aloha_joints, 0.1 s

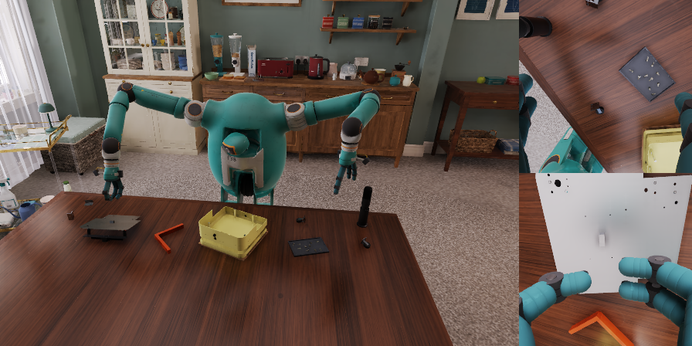R joints 50 111 -74 110 -83 37 11, 363 -531 136, 32 1 -95, -95 -3 -32, 22, tips 0 -21 129, 12 19 130, -12 19 130. L joints 77 109 -70 117 -74 83 -4, 332 441 270, 0 0 -100, 87 -50 0, 126, tips 0 75 145, 12 -74 147, -12 -74 147. Torso joints 487. Base. Camera 1549 237 922, -88 -10 -46, -11 99 1
[1.345, 1.906, -1.213, 2.037, -1.286, 1.449, -0.069, 1.00, 0.000, 0.075, 0.145, 0.012, -0.074, 0.147, -0.012, -0.074, 0.147, 0.866, 1.940, -1.293, 1.921, -1.457, 0.647, 0.200, 0.18, 0.000, -0.021, 0.129, 0.012, 0.019, 0.130, -0.012, 0.019, 0.130, 0.487, 0.000, 0.000, 0.000]

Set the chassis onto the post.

[1.345, 1.906, -1.213, 2.036, -1.286, 1.449, -0.068, 1.00, 0.000, 0.075, 0.145, 0.012, -0.074, 0.147, -0.012, -0.074, 0.147, 0.862, 1.931, -1.295, 1.916, -1.464, 0.642, 0.205, 0.18, 0.000, -0.021, 0.130, 0.012, 0.019, 0.131, -0.012, 0.019, 0.131, 0.487, 0.000, 0.000, 0.000]
